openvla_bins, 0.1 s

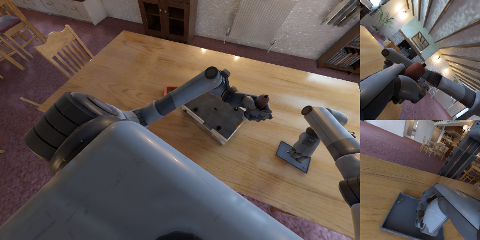R 584 182 617, 17 59 79, -73 61 -30, 0, tips 17 38 107, 24 50 109, 6 44 67, -13 42 60. L 259 10 381, 9 87 -48, -100 9 -3, 0, tips 38 -58 105, 24 -37 71, 6 -36 70, -12 -32 65. Base. Head 35 62. Camera 650, 0 -47 -88

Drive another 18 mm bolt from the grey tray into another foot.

128 128 127 128 128 128 0 128 128 128 128 128 128 128 128 128 128 128 128 128 128 128 128 128 128 0 128 128 128 128 128 128 128 128 128 128 128 128 128 128 128 128 128
